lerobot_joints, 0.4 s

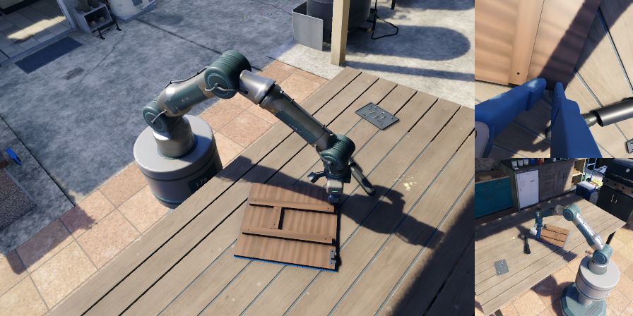R joints -14 49 75 11 59 -25, 656 198 794, -9 15 -98, -54 83 18, 16. Torso joints 58. Base. Camera 1044 -436 1770, -57 40 -72, 69 71 -15
{"j1.pos": -14.1, "j2.pos": 49.0, "j3.pos": 75.4, "j4.pos": 11.0, "j5.pos": 58.7, "j6.pos": -25.1, "grip.pos": 18, "t1.pos": 57.6, "forward.pos": 0.0, "left.pos": 0.0, "turn_left.pos": 0.0}

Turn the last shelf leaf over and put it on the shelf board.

{"j1.pos": -14.1, "j2.pos": 49.1, "j3.pos": 75.7, "j4.pos": 11.0, "j5.pos": 58.3, "j6.pos": -25.2, "grip.pos": 0, "t1.pos": 57.6, "forward.pos": 0.0, "left.pos": -0.2, "turn_left.pos": 0.0}
